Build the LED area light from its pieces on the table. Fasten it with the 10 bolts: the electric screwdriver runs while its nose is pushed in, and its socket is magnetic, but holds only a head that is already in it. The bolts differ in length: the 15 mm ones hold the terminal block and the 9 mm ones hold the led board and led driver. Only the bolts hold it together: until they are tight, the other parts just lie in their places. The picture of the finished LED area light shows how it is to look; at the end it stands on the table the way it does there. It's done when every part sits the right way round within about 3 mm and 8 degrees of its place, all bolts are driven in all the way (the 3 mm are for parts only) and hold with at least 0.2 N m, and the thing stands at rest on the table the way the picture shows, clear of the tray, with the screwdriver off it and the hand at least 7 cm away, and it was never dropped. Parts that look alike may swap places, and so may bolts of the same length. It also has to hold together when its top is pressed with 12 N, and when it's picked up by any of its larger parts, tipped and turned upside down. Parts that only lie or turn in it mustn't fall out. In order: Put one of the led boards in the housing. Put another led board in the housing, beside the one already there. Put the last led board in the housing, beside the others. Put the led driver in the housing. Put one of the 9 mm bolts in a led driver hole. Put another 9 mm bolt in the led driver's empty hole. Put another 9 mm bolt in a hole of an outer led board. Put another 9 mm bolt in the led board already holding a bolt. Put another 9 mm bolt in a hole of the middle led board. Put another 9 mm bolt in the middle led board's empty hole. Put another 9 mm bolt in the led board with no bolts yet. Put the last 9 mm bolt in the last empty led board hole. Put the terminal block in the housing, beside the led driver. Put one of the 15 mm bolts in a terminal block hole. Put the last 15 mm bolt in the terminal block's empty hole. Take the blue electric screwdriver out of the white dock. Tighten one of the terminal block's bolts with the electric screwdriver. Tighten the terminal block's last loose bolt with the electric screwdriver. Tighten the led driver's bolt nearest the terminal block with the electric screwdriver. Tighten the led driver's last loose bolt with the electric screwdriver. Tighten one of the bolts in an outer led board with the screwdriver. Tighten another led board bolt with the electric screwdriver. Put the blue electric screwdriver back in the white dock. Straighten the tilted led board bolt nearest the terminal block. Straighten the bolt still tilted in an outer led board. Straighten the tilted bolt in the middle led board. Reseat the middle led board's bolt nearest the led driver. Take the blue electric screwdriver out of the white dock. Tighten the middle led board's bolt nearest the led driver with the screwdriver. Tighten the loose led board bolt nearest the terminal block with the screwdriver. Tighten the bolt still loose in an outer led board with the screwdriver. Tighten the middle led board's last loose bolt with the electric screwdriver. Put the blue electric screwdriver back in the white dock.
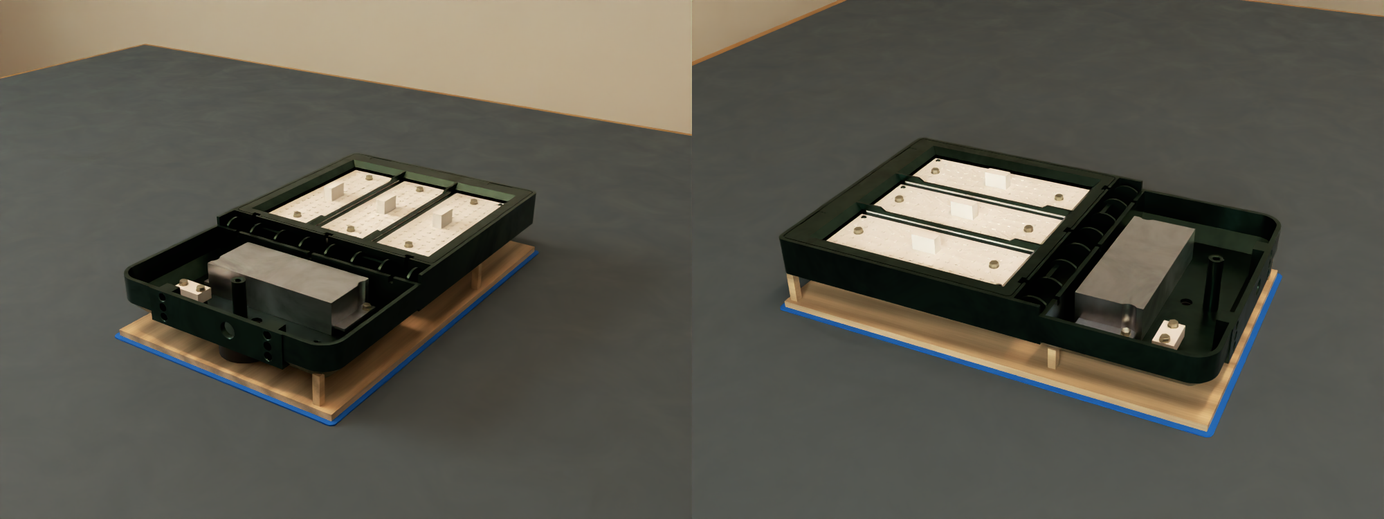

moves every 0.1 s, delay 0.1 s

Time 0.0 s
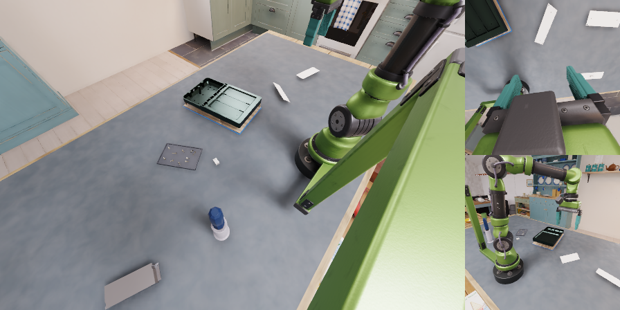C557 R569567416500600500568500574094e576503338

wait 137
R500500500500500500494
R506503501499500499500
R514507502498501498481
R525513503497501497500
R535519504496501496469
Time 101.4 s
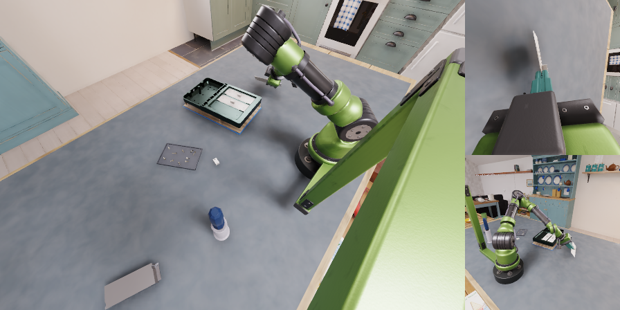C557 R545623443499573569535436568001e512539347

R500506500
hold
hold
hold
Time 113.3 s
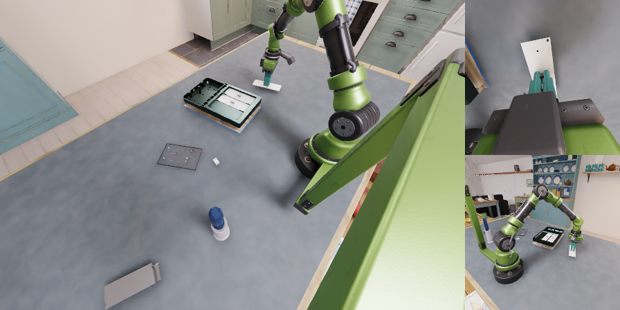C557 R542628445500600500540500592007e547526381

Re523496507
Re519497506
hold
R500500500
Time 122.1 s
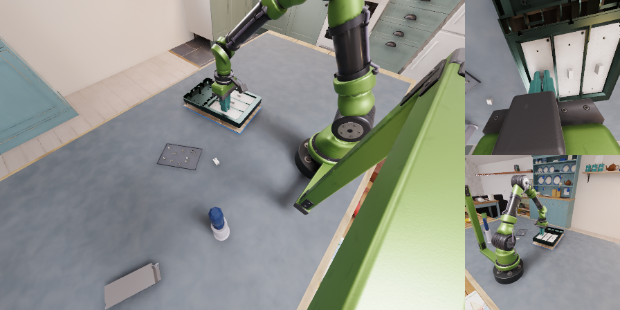C557 R491621391500600500556500583007e541515356

hold
hold
hold
hold
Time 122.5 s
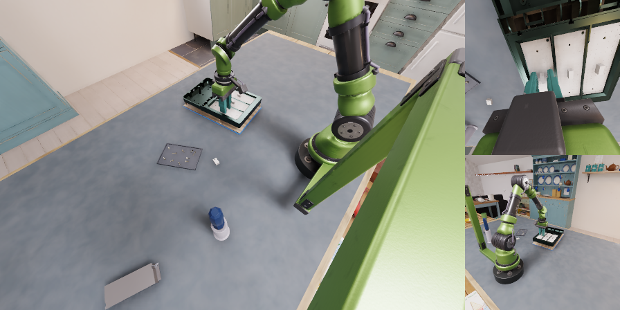C557 R491622391499600501556500583018e541515356

R500500500
hold
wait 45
R500494501
R499486500500499500505
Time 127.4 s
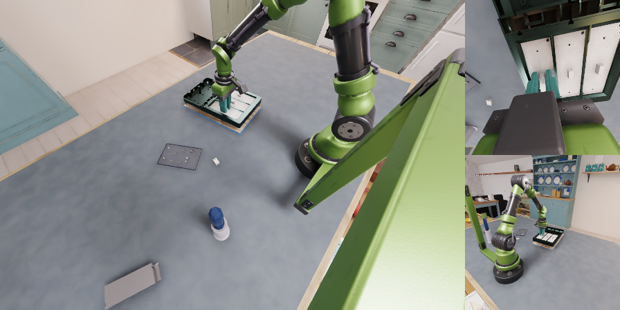C557 R491621391499600501556500583016e541515356

R497482492500493501500
R495483481499484501513
R492487471499476502500
R488490463500471502508
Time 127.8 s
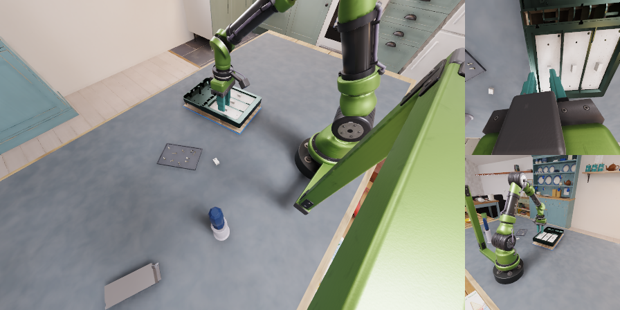C557 R489614386497600500542501591029e544513353

R486493461500469503500
R486494461500469503507
R486495461500469503500
R486496461501468504506
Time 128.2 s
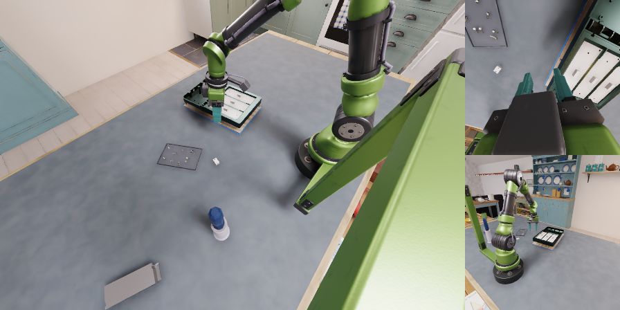C557 R482611367493600498492501600044e547510348

R487496462501468504500
R488495462502469504505
R488496463502469504500
R488498462502468504504
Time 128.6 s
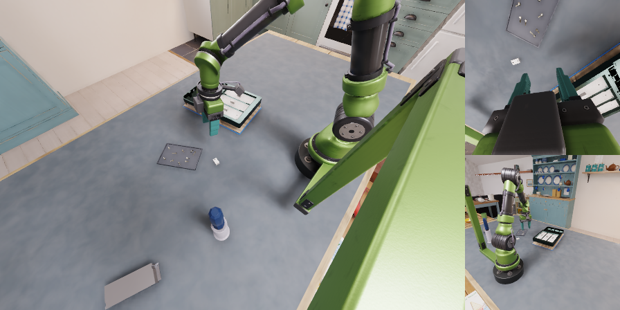C557 R477609351488599496447497585055e548509346

R488499463502469505500
R488498463503469505500
R487496462503469505500
R487495461503469505503
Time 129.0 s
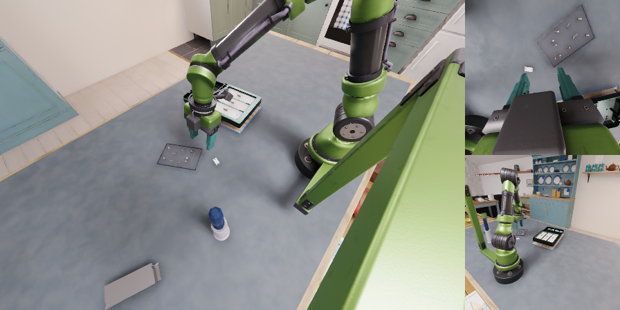C557 R472608337484599494418490556059e547510344

R487497461504469505500
R486498461504469505500
R487499460504469505500
R488499460505469506500
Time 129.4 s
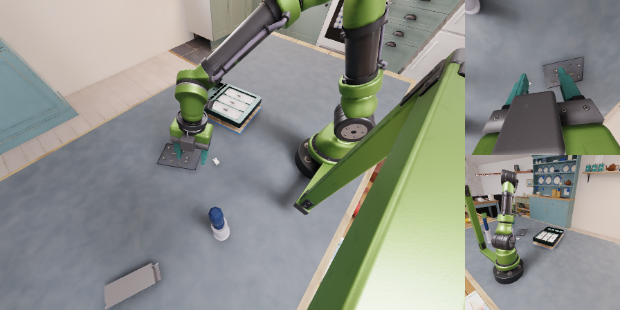C557 R466607320480598492403481512062e543511342

R487500460506470507500
R486501461506470506500
R486502462506470506500
R486502462506470507500
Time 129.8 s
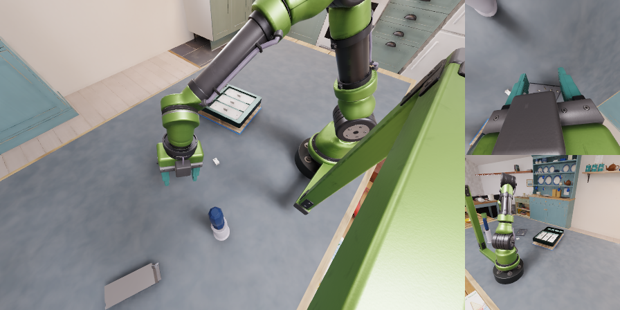C557 R460607303476597491409474466062e536514339

R487502461506470507500
R488502461507470507500
R488503462507470507500
R488504463507470507500
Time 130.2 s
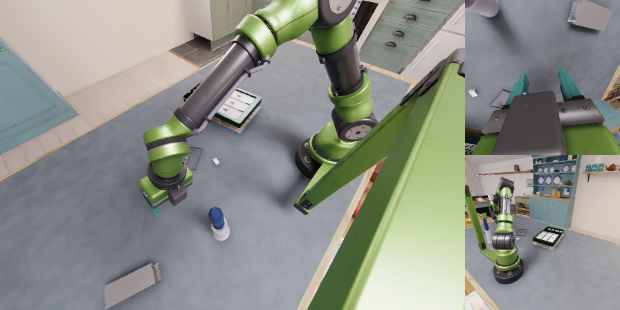C557 R454608287471595488437472428062e529519335

R488504463507470507500
R488503462508470507500
R488504462508470508500
R489505461508470508500
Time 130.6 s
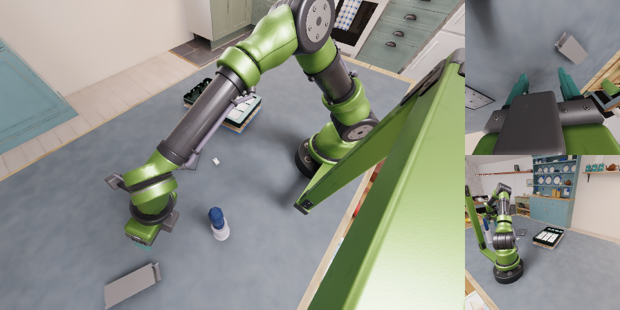C557 R449610271468594486478478405062e521526329

R488505462509471508500
R488505462509471509500
R489508466509473508500
R490511470508477507500e489524482
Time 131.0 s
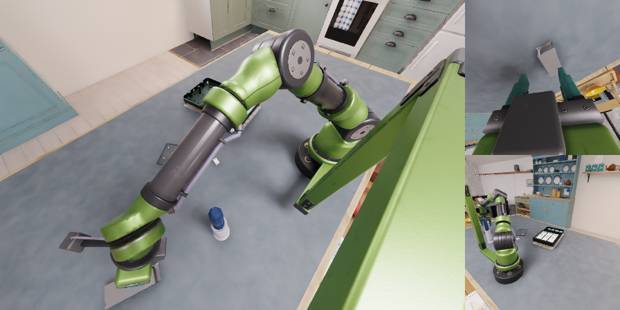C557 R443613254464592483523491403062e515535319

R492514480505485505500e488523491
R495515490502493503500
R498510497e494509501
R500504499500499500500
